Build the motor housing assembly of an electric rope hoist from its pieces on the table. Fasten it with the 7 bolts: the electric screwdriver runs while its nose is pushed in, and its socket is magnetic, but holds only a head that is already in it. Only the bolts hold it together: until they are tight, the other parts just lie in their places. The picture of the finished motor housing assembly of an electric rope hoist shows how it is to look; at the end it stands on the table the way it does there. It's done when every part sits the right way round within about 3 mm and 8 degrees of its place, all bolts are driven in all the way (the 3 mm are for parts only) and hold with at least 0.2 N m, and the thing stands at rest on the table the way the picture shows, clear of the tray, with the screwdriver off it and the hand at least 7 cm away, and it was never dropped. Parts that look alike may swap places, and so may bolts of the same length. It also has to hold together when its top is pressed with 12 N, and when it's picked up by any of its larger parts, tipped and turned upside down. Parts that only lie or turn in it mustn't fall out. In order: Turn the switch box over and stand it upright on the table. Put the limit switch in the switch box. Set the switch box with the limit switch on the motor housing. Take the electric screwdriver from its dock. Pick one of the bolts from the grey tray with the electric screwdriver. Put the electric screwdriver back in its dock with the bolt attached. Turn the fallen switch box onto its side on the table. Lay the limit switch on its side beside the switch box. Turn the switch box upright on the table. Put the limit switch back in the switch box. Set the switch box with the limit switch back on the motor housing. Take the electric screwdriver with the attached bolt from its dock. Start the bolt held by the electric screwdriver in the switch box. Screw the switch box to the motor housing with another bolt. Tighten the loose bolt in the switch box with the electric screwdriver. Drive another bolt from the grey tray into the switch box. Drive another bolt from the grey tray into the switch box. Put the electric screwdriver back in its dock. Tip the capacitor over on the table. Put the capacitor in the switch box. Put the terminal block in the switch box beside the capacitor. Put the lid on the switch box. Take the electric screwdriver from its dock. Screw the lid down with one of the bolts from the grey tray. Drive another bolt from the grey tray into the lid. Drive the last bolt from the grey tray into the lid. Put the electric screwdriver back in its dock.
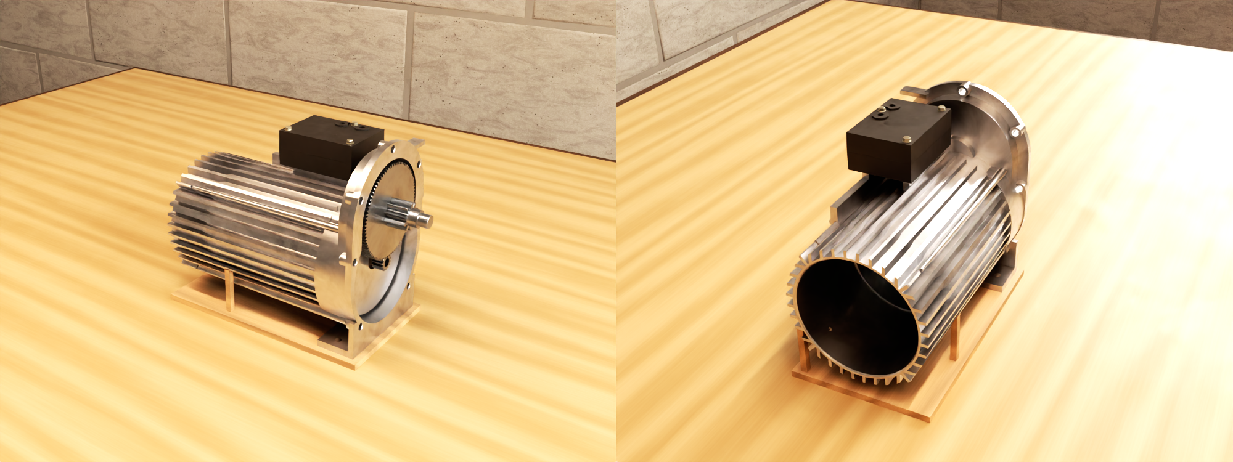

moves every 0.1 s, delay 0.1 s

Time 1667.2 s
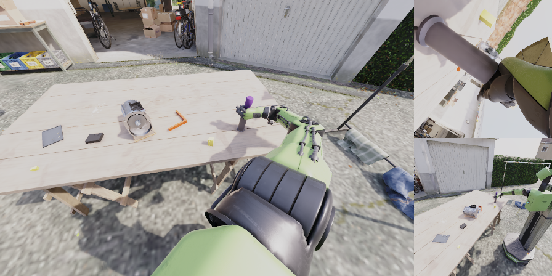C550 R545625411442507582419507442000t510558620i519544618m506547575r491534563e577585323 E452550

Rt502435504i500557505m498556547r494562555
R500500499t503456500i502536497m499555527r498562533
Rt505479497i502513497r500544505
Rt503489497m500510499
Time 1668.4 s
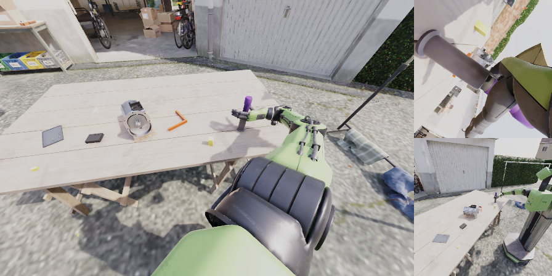C550 R548625405436507577424507436096t515488623i521604625m504606625r487607621e578584323 E452550

R511499486500496500500
R512499487501496500500
R512499487501497500500
R512498487500497500500
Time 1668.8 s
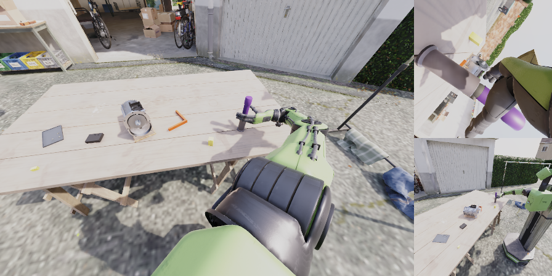C550 R552624399431506572428507431096t515488623i521604625m504606625r487607621e579584322 E452550

R512499488500497500500
R512499488500498500500
R512499488500498500500
R512499488500498500500
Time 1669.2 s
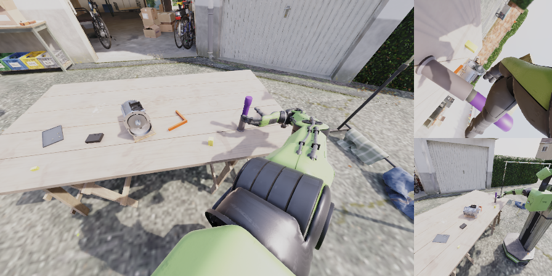C550 R558624394428506569431507428096t515488623i521604625m504606625r487607621e579584322 E452550

R508499492
R503499496
R500499499
hold
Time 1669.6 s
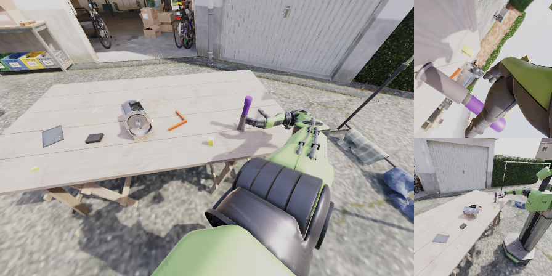C550 R562624390427506568433507426096t515488623i521604625m504606625r487607621e580584321 E452550

hold
hold
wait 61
R500497500
R500490500e500492501
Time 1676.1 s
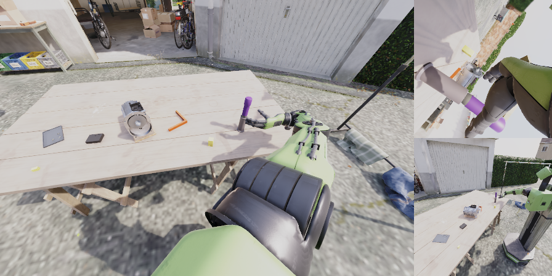C550 R562624390427506568433507426096t515488623i521604625m504606625r487607621e580584321 E452550

R500482500e500483500
R499476499e500476500
R499475498e500475500
R499477499e500476499
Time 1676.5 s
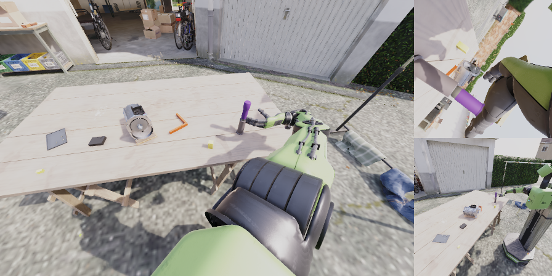C550 R562623390426506567433507426096t515488623i521604625m504606625r487607621e580585321 E452550

R500483499e500481499
R500491499
hold
hold
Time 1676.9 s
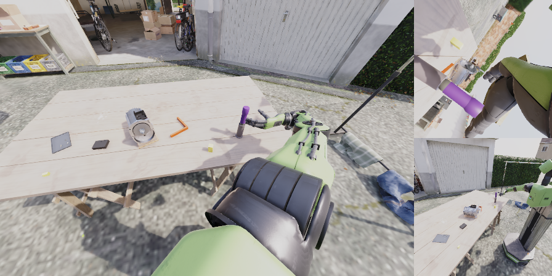C550 R562624390427506568433507426096t515488623i521604625m504606625r487607621e580584321 E452550

hold
hold
hold
R499498500
R499494500
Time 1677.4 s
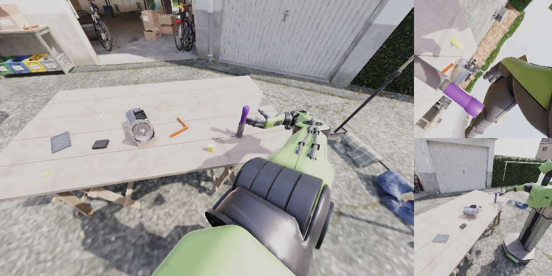C550 R562624390427506568433507426096t515488623i521604625m504606625r487607621e580584321 E452550

R500486500e500486500
R500479499e500479500
R499475499e500476500
R499475499e500475500
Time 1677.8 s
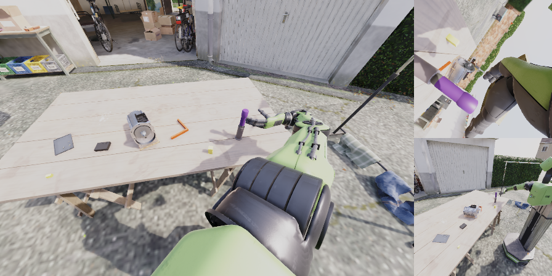C550 R562623390427506568433507426096t515488623i521604625m504606625r487607621e580585321 E452550

R499479499e500478499
R500486499
hold
hold
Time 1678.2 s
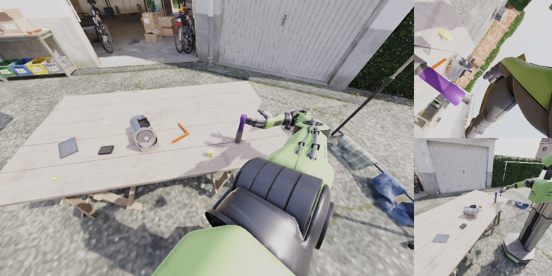C550 R562624390427506568433507426096t515488623i521604625m504606625r487607621e580585321 E452550

hold
hold
hold
hold
Rm500496500
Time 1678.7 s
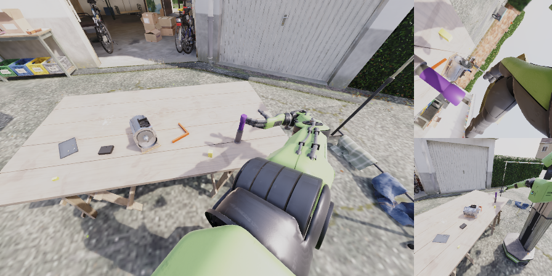C550 R562624390427506568433507426096t515488623i521604625m504606625r487607621e580584321 E452550

Ri498502499m500476497r500484502
Ri495501499m501450480r500457492
Rm502447457r502439465
Ri497502499m502468458r503455448
